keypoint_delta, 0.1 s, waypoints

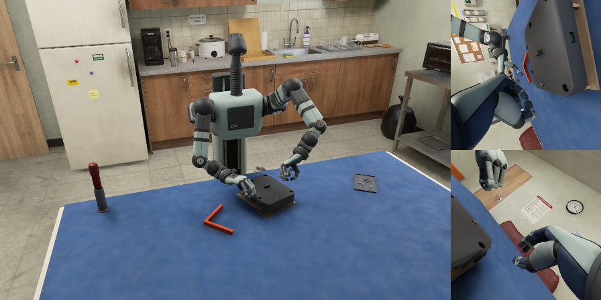R 78 754 1106, 50 72 -49, 51 -70 -50, 18, tips 13 24 105, 20 55 105, 5 54 106, -8 34 56. L 245 730 1163, 1 73 -68, 100 0 1, 0, tips 15 -31 88, 16 -48 89, 5 -37 59, -8 -33 53. Base. Camera 1615, -1 44 90, 100 3 0

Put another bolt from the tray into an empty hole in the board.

R501499499499501502499501502t500500500i500500500m500501500r500500500 L519496505526511519518511511t499501501i499499502m500500500r500500499 B501499500
